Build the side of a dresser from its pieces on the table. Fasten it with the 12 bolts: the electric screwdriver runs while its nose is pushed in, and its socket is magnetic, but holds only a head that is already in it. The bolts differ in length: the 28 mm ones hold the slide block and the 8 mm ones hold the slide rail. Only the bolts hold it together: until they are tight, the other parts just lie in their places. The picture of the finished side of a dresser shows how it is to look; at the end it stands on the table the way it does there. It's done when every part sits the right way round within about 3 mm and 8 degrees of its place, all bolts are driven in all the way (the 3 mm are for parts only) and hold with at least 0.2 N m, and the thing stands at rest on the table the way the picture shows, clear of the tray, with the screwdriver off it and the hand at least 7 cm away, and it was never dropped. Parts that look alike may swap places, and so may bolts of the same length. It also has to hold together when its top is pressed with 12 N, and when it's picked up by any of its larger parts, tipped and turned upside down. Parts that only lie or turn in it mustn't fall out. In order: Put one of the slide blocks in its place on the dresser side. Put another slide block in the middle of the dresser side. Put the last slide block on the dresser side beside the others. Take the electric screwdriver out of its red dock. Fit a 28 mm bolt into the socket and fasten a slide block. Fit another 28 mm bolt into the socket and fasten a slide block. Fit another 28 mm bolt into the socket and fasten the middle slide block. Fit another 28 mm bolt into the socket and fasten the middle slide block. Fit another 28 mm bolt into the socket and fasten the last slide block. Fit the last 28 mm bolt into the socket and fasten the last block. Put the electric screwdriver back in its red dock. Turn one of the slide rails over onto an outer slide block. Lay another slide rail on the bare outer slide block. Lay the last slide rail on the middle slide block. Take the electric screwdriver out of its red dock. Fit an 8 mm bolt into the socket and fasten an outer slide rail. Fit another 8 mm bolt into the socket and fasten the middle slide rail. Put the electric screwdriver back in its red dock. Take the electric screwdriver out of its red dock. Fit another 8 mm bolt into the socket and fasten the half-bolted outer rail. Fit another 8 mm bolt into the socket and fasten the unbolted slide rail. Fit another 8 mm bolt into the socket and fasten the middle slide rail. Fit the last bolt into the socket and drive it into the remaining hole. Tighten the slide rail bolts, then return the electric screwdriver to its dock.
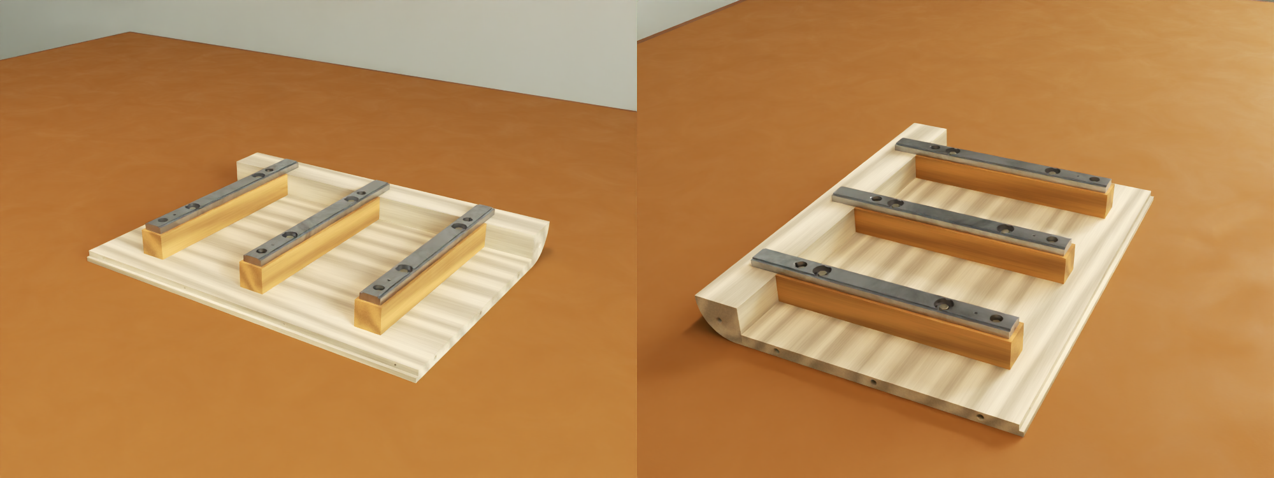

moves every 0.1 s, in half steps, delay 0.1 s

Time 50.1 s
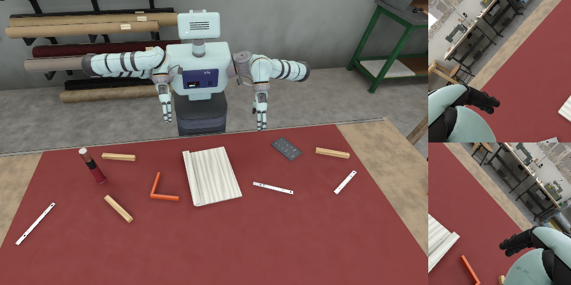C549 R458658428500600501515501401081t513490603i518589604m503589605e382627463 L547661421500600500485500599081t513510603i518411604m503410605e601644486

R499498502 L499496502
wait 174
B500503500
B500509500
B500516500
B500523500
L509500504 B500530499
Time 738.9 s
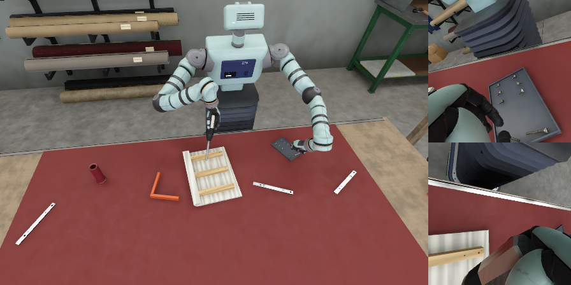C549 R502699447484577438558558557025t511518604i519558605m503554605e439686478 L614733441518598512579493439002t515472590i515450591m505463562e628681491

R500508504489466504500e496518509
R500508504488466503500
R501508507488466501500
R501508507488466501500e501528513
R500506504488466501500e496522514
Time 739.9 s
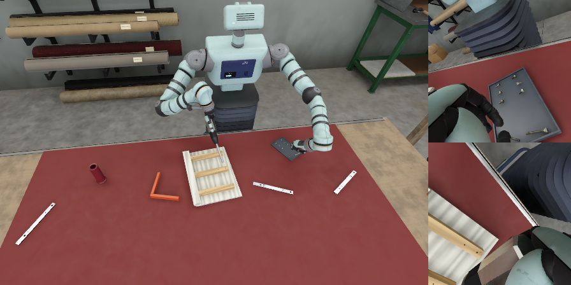C549 R504705447529563427513572568025t511519604i519558605m503554605e438701486 L614733441518598512579493439002t515472590i515450591m505463562e628681491

R500510504488464497500
R499510502488464497500
R502510501488466497500
R502516501491466496500e511534525
R502526501491466496500
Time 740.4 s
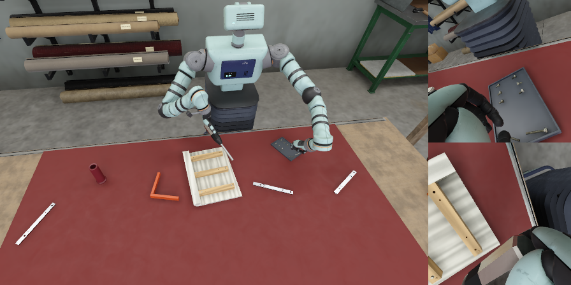C549 R505710447556553437492580560025t510519604i519558605m503554605e440712494 L614733441518598512579493439002t515472590i515450591m505463562e628681491

R502532501491468496500
R501532503492470494500e520542533
R499526502493474497500e511528525
R499516502495482498500e506514516
R501506503496492498500
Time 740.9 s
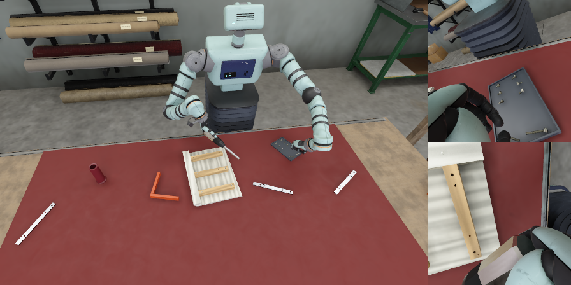C549 R506718448572548450481584552025t510519604i519558605m503554605e443720501 L614734441518598512579493439002t515472590i515450591m505463562e628681491

R501498503498498499500m501492497
hold
Rt503522494
R499496502
Rt503522493
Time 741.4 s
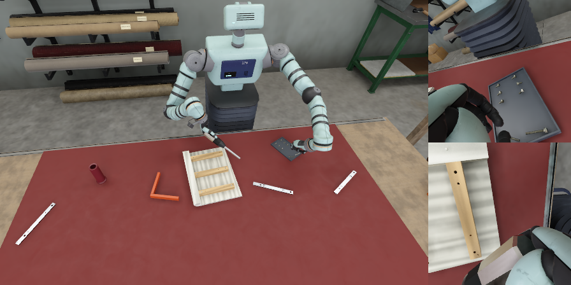C549 R506719448574547451480584550025t510519604i519558605m504555605e444721502 L614734441518598512579493439002t515472590i515450591m505463562e628681491

hold
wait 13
Rt503522493
hold
hold
hold
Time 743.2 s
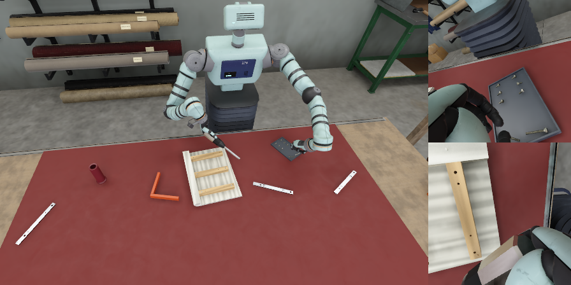C549 R506719448574547451480584550025t511519604i519558606m504555605e444721502 L614733441518598512579493439002t515472590i515450591m505463562e628681491

Ri498483494
hold
hold
hold
hold
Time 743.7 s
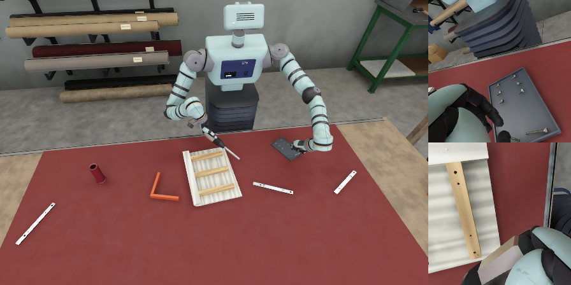C549 R506719448574547451480584550025t511519604i518558605m504555605e444721502 L614733441518598512579493439002t515472590i515450591m505463562e628681491

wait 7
Rt501521494
hold
hold
hold
hold
Ri500483495
hold
hold
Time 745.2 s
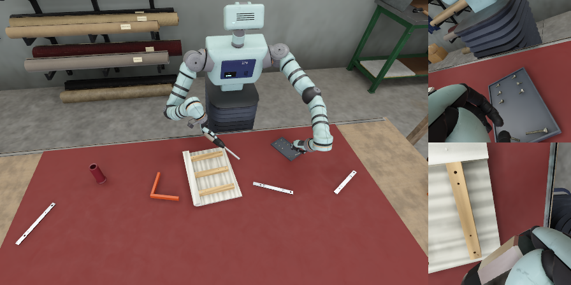C549 R506719448574547451480584550025t511519604i519558605m504555605e444721502 L614733441518598512579493439002t515472590i515450591m505463562e628681491

hold
hold
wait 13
Rt503522494
R501492503500502500500 L500496504500498500500
R500486504500506500500 L500496504500494500500
